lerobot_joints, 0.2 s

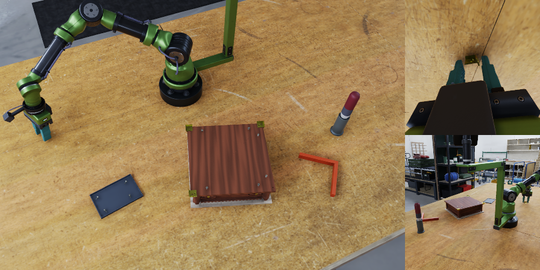R joints -56 -63 -123 81 -74 67 169, 6 -538 17, 7 -15 -99, 91 42 0, 34. Camera 943 -341 1097, -53 24 -81, 41 91 1
{"j1.pos": -56.0, "j2.pos": -62.9, "j3.pos": -123.1, "j4.pos": 81.2, "j5.pos": -74.2, "j6.pos": 66.6, "j7.pos": 168.8, "grip.pos": 36}

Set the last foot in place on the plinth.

{"j1.pos": -56.0, "j2.pos": -62.9, "j3.pos": -123.0, "j4.pos": 81.2, "j5.pos": -74.1, "j6.pos": 66.7, "j7.pos": 168.8, "grip.pos": 3}
